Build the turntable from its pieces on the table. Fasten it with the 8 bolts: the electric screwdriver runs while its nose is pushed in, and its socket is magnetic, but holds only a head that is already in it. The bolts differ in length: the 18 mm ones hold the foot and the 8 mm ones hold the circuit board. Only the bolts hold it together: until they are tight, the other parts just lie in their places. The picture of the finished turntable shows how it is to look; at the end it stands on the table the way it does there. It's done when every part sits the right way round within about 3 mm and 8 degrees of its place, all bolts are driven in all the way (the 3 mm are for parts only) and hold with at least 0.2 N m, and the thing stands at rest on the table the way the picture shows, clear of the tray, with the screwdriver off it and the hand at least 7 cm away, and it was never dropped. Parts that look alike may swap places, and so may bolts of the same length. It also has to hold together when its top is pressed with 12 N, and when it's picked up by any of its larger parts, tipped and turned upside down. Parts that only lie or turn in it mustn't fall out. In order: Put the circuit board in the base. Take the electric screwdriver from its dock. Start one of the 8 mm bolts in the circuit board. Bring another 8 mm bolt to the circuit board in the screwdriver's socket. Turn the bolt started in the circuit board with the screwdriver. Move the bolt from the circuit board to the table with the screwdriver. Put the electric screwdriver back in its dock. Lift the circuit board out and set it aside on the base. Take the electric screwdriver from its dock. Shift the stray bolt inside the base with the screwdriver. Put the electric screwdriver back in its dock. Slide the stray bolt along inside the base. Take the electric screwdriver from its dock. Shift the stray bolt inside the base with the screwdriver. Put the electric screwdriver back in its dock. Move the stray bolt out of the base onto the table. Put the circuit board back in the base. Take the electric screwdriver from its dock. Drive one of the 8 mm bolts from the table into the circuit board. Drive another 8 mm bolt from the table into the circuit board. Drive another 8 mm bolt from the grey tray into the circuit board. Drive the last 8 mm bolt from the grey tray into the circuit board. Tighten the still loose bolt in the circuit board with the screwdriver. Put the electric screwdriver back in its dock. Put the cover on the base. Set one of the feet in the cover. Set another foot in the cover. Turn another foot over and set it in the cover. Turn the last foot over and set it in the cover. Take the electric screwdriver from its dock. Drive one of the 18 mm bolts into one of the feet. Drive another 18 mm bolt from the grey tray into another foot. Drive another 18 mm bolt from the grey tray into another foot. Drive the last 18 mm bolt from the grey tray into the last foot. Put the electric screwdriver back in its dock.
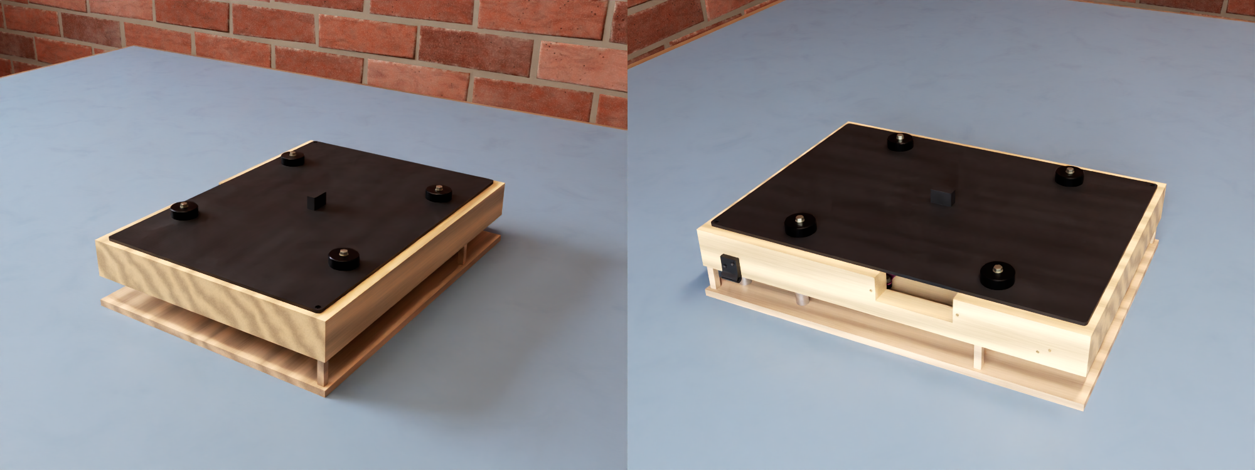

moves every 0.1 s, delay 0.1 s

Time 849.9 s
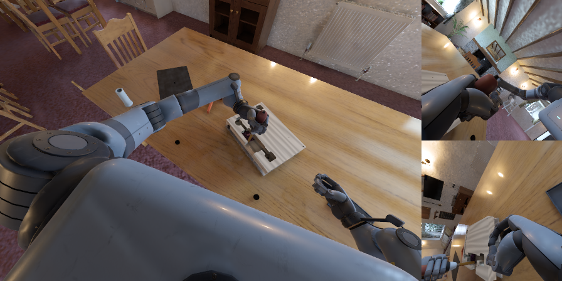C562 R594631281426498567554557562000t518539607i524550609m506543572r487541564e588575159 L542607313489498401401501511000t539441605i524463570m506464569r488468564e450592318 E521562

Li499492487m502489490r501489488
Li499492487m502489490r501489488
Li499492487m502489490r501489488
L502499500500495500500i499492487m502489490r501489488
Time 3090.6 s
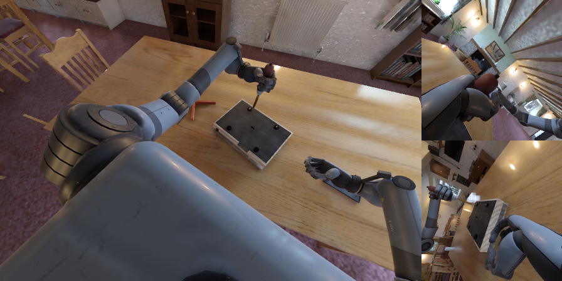C562 R594635290401505491494548587003t518532607i525560609m506544575r487541566e602596199 L554590347510499401401501490000t538442605i524463571m506465570r488468565e464596325 E535562

R517503499505471487500 L508495454i501491485m501492488r500490491
R516503499506471488500 L507494453i501491485m501492488r500490491
R514503499507471488500 L507493453i501491485m501492488r500490491e485514483
R514504498509472488500 L508493453i501491485m501492488r500490491
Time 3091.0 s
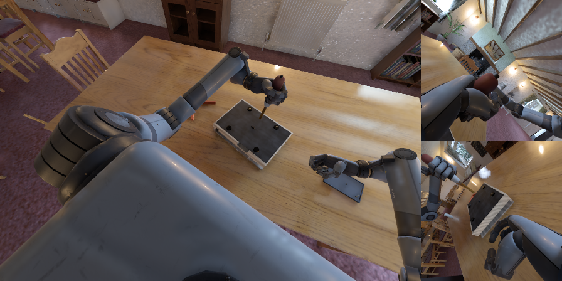C562 R602638288416525452466544583003t518532607i525560609m506544575r487541566e607590220 L557588327510498401400501490000t538442605i524463571m506465570r488468565e458604316 E535562

R514504497510472490500e503482535 L509494452i501491485m501492488r500490490
R514504496511471491500e504480531 L509495452i501491485m501492488r500490490
R515504496512471492500e504480525 L509495455i501491485m501492488r500490490
R514504497512471494500 L509495459i501491485m501492488r500490491
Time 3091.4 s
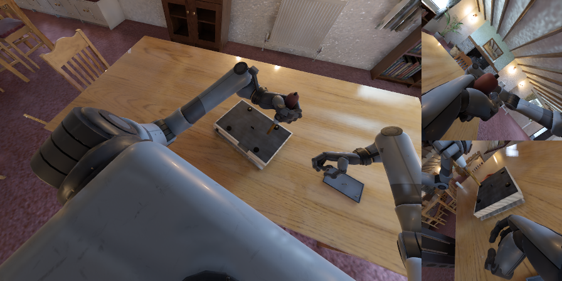C562 R610641285447545428439539569003t518532607i525560609m506544575r487541566e608582234 L562586306510498401400501490000t538442605i524463571m506465570r488468564e455609309 E535562

R515503498513471495500e500487517 L507495467i501491485m501492488r500490491
R516503498514472496500 L504497477i501491485m501492488r500490491
R516504497514472498500e502491506 L502498487i501491485m501492488r500490491
R514505496514471500500 L501499494i501491485m501492489r500490491
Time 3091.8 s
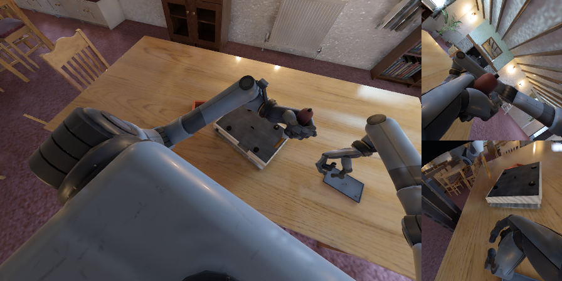C562 R618643284484563424416532544003t518532607i525560609m506544575r487541566e608577239 L564584293510498401401501490000t538442605i524463571m506465570r488468565e454611306 E535562

R515505497513472501500 Li501491485m501492489r500490491
R516506497513472502500 Li501491485m501492489r500490490
R517505497513472504500 Li501491485m501492488r500490490
R519505496512472506500 Li501491485m501492488r500490490
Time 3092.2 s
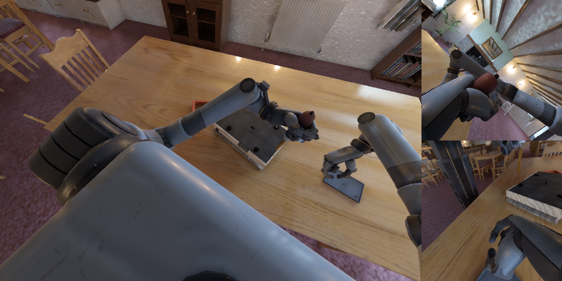C562 R627646283512578438403524510003t518532607i525560609m506544575r487541566e609576238 L565584292510498401401501490000t538442605i524463571m506464570r488468565e454611306 E535562

R519505496512472507500 Li501491485m501492488r500490491
R519505495511472508500 Li501491485m501492488r500490491
R519505495510472509500 Li501491485m501492488r500490491
R520505496509472510500 Li501491485m501492488r500490490
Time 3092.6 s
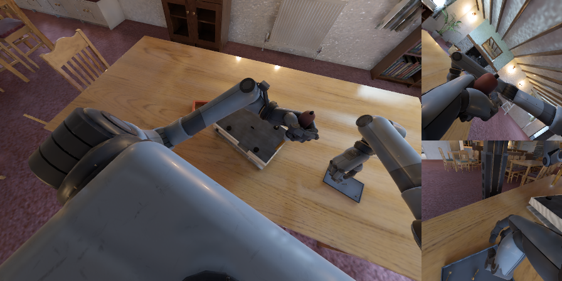C562 R636649282524589461405514472003t518532607i525560609m506544575r487541566e610576236 L565584292510498401401501490000t538442605i524463571m506464570r488468565e454611306 E535562

R520504496508472510500 Li501491485m501492488r500490490
R519504496506474510500 Li501491485m501492488r500490490
R516503496504478509500 Li501491485m501492488r500490491
R510502498503485506500 Li501491485m501492488r500490491
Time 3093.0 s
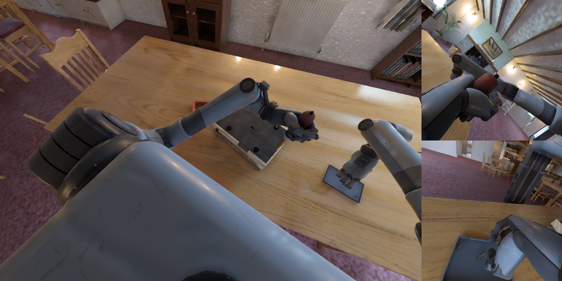C562 R644651281521596481422505438003t518532607i525560609m506544575r487541566e610575237 L565584292510498401401501490000t538442605i524463571m506464570r488468564e454611306 E535562

R506501499502492503500 Li501491485m501492488r500490491
R502501499500497501500 Li501491485m501492488r500490490
Li501491485m501492488r500490490
R500500500500500500500 Li501491485m501492488r500490490
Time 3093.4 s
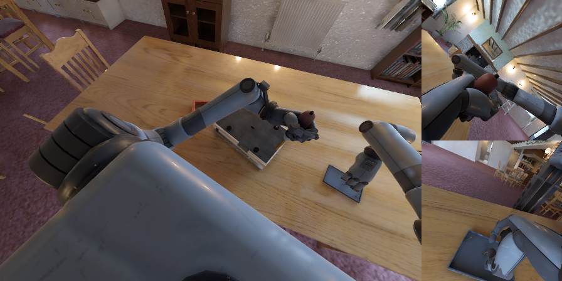C562 R646652281518597485429502429003t518532607i525560609m506544575r487541566e610575238 L565584292510498401401501490000t538442605i524463571m506464570r488468564e454611306 E535562

Li501491485m501492488r500490491
Li501491485m501492488r500490491
Li501491485m501492488r500490491
Li501491485m501492488r500490491
Li501491485m501492488r500490490
Li501491485m501492488r500490490
Li501491485m501492488r500490490
Li501491485m501492488r500490491
Li501491485m501492488r500490491
Li501491485m501492488r500490491
Li501491485m501492488r500490491
Li501491485m501492488r500490490
Li501491485m501492488r500490490
Li501491485m501492488r500490490
Li501491485m501492488r500490491
Li501491485m501492488r500490491
Li501491485m501492488r500490491
Li501491485m501492488r500490491
R499501500 Li501491485m501492488r500490490
R499505500500501500500 Li501491485m501492488r500490490
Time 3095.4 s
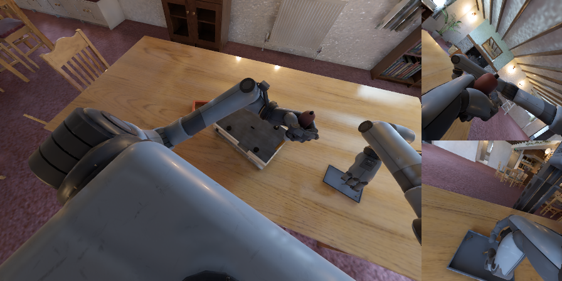C562 R647652281518597485429502429003t518532607i525560609m506544575r487541566e610575238 L565584292510498401401501490000t538442605i524463571m506464570r488468565e454611306 E535562

R500510500 Li501491485m501492488r500490490
R499514501500502500500 Li501491485m501492488r500490491
R499516501500503500500 Li501491485m501492488r500490491
R499515500 Li501491485m501492488r500490491
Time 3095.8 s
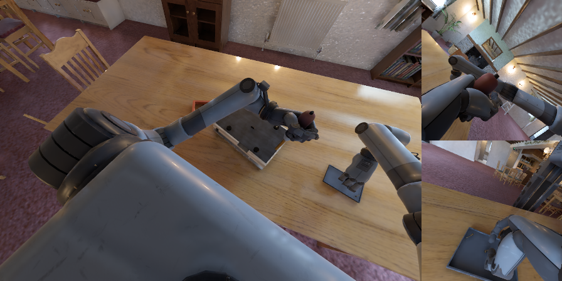C562 R646657281518597484427502431003t518532607i525560609m506544575r487541566e606577243 L565584292510498401401501490000t538442605i524463571m506464570r488468564e454611306 E535562

R500512500 Li501491485m501492488r500490490
R500508499 Li501491485m501492488r500490490
R499504499 Li501491485m501492488r500490490
R499502499 Li501491485m501492488r500490491
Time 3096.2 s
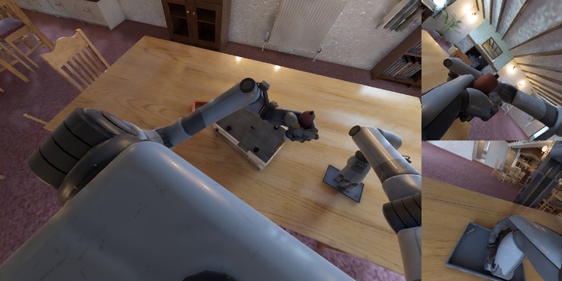C562 R646662281517597484427502432003t518532607i525560609m506544575r487541566e603579246 L565584292510498401401501490000t538442605i524463571m506464570r488468564e454611306 E535562

R499501500 Li501491485m501492488r500490491
Rt499500501 Li501491485m501492488r500490491
Li501491485m501492488r500490491
Li501491485m501492488r500490490
Li501491485m501492488r500490490
Li501491485m501492488r500490490
Rt499499501 Li501491485m501492488r500490491
Li501491486m501492488r500490491
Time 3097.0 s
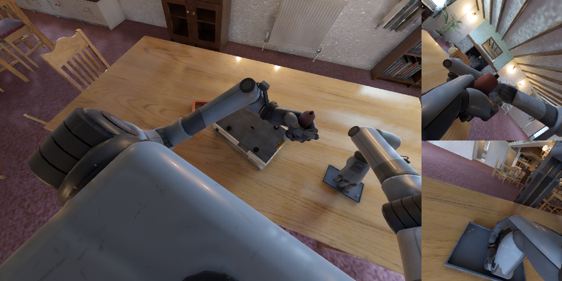C562 R646662281518597484427502432003t518533607i525560609m506544575r487541566e603579246 L565584292510498401401501490000t538442605i524463571m506464570r488468565e454611306 E535562

Li501491486m501492488r500490491
Li501491485m501492488r500490491
Rt499503501i499495500 Li501491485m501492488r500490490
Rt500504501 Li501491485m501492488r500490490
Rt500504500i500495499 Li501491485m501492488r500490490
Rt500503500i500494499 Li501491486m501492488r500490491
Rt500503500 Li501491486m501492488r500490491
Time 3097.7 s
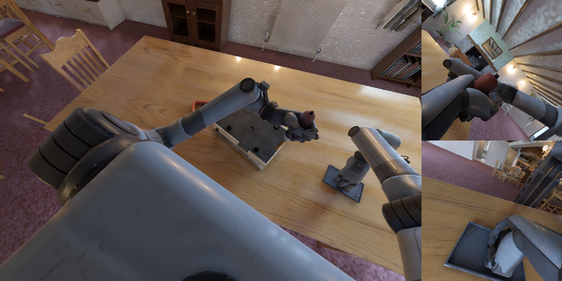C562 R646662281518597484427502432000t518537607i525555609m506544575r487541566e603579246 L565584292510498401401501490000t538442605i524463571m506464570r488468564e454611306 E535562

R499499499 Li501491485m501492488r500490491
R499497499t500503500 Li501491485m501492488r500490490
R500494499t500499499 Li501491485m501492488r500490490
R500494499t500501499i500497498m500500497r500500498 Li501491485m501492488r500490490
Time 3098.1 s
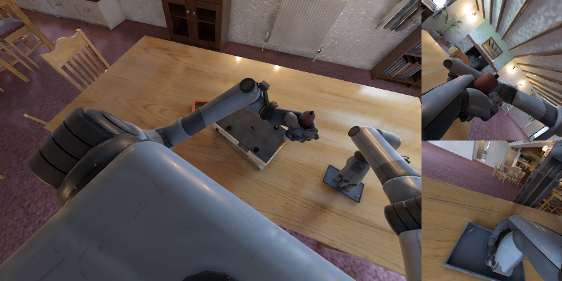C562 R646661281518597484427502432000t518539607i524552609m506544575r487541566e605578244 L565584292510498401401501490000t538442605i524463571m506464570r488468564e454611306 E535562

Rr500500497 Li501491486m501492488r500490491
R500499500i500497499m500500497 Li501491486m501492488r500490491
Rm500500497r500500497 Li501491485m501492488r500490491
Rm500500497r500500497 Li501491485m501492488r500490491
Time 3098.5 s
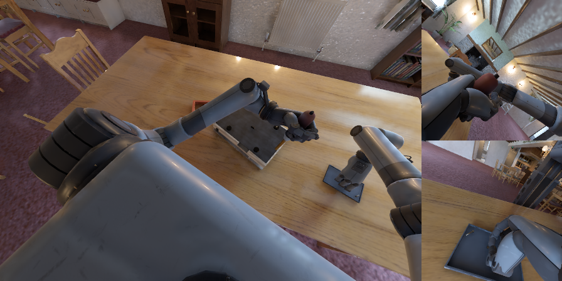C562 R646660281518597484427502432000t517538607i524551609m506544572r487541564e605578244 L565584292510498401401501490000t538442605i524463571m506464570r488468565e454611306 E535562

Rt501503499m500500497 Li501491485m501492488r500490490
Rm500500497r500501498 Li501491485m501492488r500490490
Ri500497498 Li501491485m501492488r500490490
Rr500501499 Li501491486m501492488r500490491
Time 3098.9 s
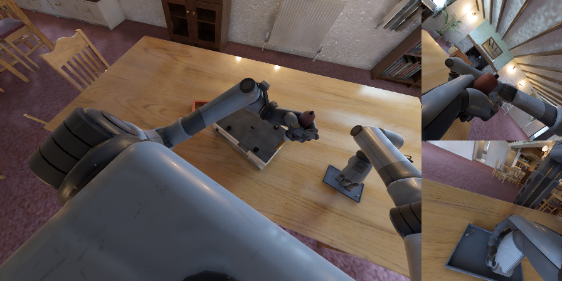C562 R646660281518597484427502432000t517539607i524550609m506544568r487541560e605578244 L565584292510498401401501490000t538442605i524463571m506464570r488468564e454611306 E535562

Li501491486m501492488r500490491
Li501491485m501492488r500490491
Li501491485m501492488r500490491
Li501491485m501492488r500490490
R499499500t501503499i500496498 Li501491485m501492488r500490490
R500497500 Li501491486m501492488r500490490
R501495500 Li501491486m501492488r500490491
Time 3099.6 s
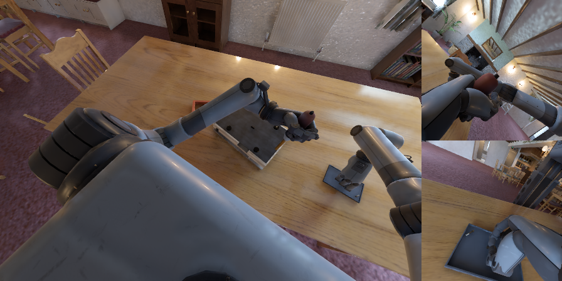C562 R646660281518597484427502432000t517539607i524550609m506544567r487542560e606578243 L565584292510498401401501490000t538442605i524463571m506464570r488468564e454611306 E535562

R500493500 Li501491486m501492488r500490491
R500493500m500500501e507494493 Li501491485m501492488r500490491
R500495499 Li501491485m501492488r500490491
R500497500 Li501491485m501492488r500490490
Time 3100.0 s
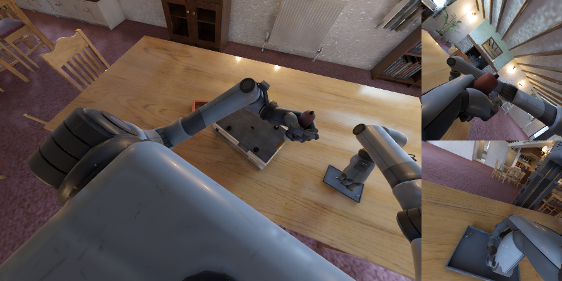C562 R646657281518597484427502432000t517538607i524550609m506544567r487542560e608576241 L565584292510498401401501490000t538442605i524463571m506464570r488468565e454611306 E535562

R499498500 Li501491485m501492488r500490490
Li501491486m501492488r500490490
Li501491486m501492488r500490491
Li501491486m501492488r500490491
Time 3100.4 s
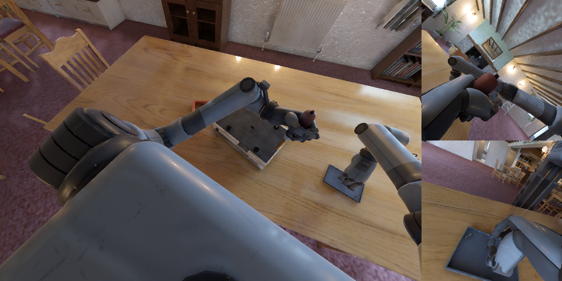C562 R646656281518597484427502432000t517538607i524550609m506544568r487542560e608576241 L565584292510498401401501490000t538442605i524463571m506464570r488468565e454611306 E535562

R500500500 Li501491485m501492488r500490491
Li501491485m501492488r500490491
Li501491485m501492488r500490490
Li501491485m501492488r500490490
Li501491486m501492488r500490490
Li501491486m501492488r500490491
Li501491486m501492488r500490491
Li501491485m501492488r500490491
Li501491485m501492488r500490491
Li501491485m501492488r500490490
Ri500496497 Li501491485m501492488r500490490
Li501491486m501492488r500490490
Li501491486m501492488r500490491
Li501491486m501492488r500490491
Li501491485m501492488r500490491
Li501491485m501492488r500490491
Li501491485m501492488r500490490
Li501491486m501492488r500490490
Li501491486m501492488r500490490
Li501491486m501492488r500490491
Li501491485m501492488r500490491
Li501491485m501492488r500490491
Li501491485m501492488r500490491
Li501491486m501492488r500490491
Li501491486m501492488r500490490
Li501491485m501492488r500490490
Li501491485m501492488r500490490
Li501491485m501492488r500490491
Li501491486m501492489r500490491
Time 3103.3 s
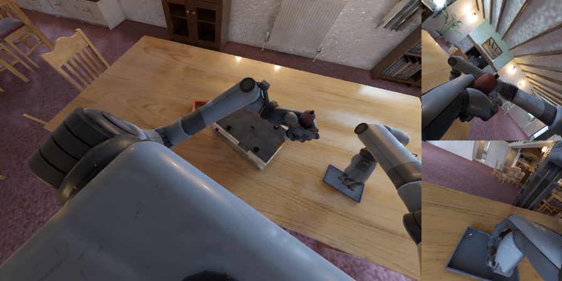C562 R646656281518597484427502432000t517539607i524550609m506544568r487542560e608576241 L565584292510498401401501490000t538442605i524463571m506464570r488468564e454611306 E535562

Li501491486m501492489r500490491
Li501491486m501492488r500490490
Li501491485m501492488r500490490
Li501491485m501492488r500490490
Li501491485m501492488r500490491
Li501491486m501492488r500490491
Li501491486m501492488r500490491
Li501491486m501492488r500490491
Li501491485m501492488r500490490
Li501491485m501492488r500490490
Li501491485m501492488r500490490
Li501491486m501492488r500490491
Li501491486m501492488r500490491
Li501491486m501492488r500490491
Li501491485m501492488r500490491
Li501491485m501492488r500490490
Li501491485m501492488r500490490
Li501491486m501492488r500490490
Li501491486m501492488r500490491
R500496500500501500500 Li501491486m501492488r500490491
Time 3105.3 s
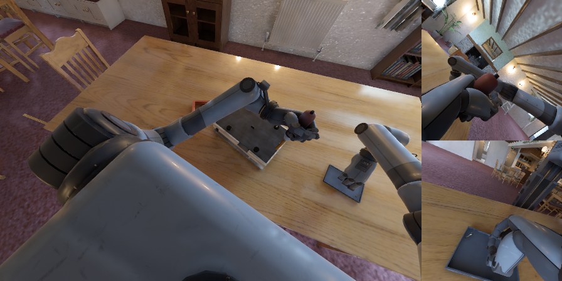C562 R646656281518597484427502432000t517539607i524550609m506544568r487542560e608576241 L565584292510498401401501490000t538442605i524463571m506464570r488468564e454611306 E535562

R499492500500502499500 Li501491486m501492488r500490491
R495489500499506497500 Li501491485m501492488r500490491
R491488501498512494500 Li501491485m501492488r500490490
R486490502496519492500t502503499 Li501491486m501492488r500490490
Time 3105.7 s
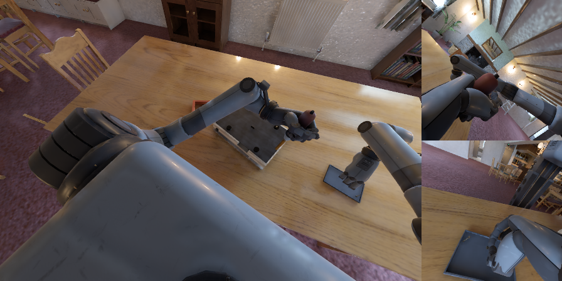C562 R644652281521596481420505440000t517539607i524550609m506544568r487542560e611574237 L565584292510498401401501490000t538442605i524463571m506464570r488468565e454611306 E535562

R481494503494524490500 Li501491486m501492488r500490490
R480496504492527489500 Li501491486m501492488r500490491
R480495504490528489500 Li501491486m501492488r500490491
R479496504489528490500 Li501491486m501492488r500490491
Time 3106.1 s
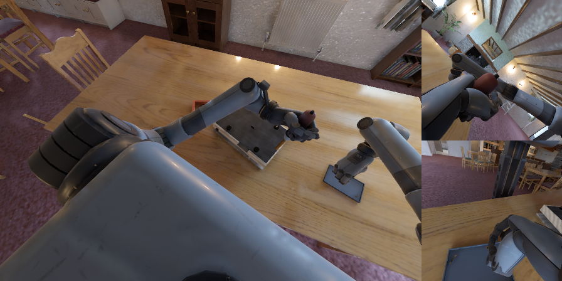C562 R636649282525588460405515474000t517538607i524550609m506544568r487542560e610576236 L565584292510498401401501490000t538442605i524463571m506464570r488468565e454611306 E535562

R480497504489528492500 Li501491485m501492488r500490491
R481497502488528493500 Li501491485m501492488r500490491
R481497502487528494500 Li501491486m501492488r500490490
R481496502486528496500 Li501491486m501492488r500490490
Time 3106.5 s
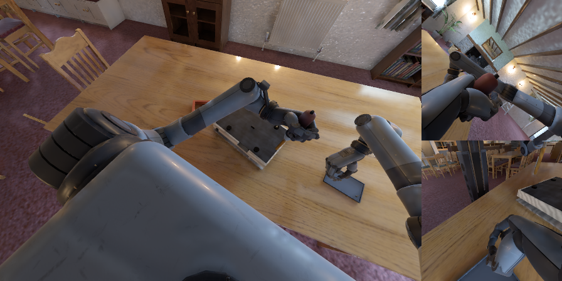C562 R626647282512576436404525512000t518538607i524550609m506544568r487542560e608577239 L565584292510498401401501490000t538442605i524463571m506464570r488468565e454611306 E535562

R483496502486528497500e496499507 Li501491486m501492488r500490490
R483497502486528498500 Li501491485m501492488r500490491
R483497502486528500500 Li501491485m501492488r500490491
R484498501486528502500 Li501491486m501492488r500490491
